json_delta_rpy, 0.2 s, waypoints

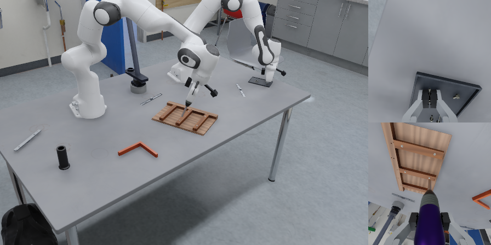R 532 -50 209, -36 -3 -93, 52 -84 -17, 35. L 430 763 15, 0 1 -100, 59 -81 -1, 2. Camera 1582 -1088 986, -61 58 -54, 67 74 4

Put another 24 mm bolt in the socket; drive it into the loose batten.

{"right": {"position": {"x": 0.2, "y": 0.3, "z": 0.8}, "rotation": {"roll": 0.0, "pitch": 0.1, "yaw": 0.0}, "grip": 0.00}, "left": {"position": {"x": -0.3, "y": 0.1, "z": 0.1}, "rotation": {"roll": -0.6, "pitch": 0.0, "yaw": -0.7}, "grip": 0.04}}
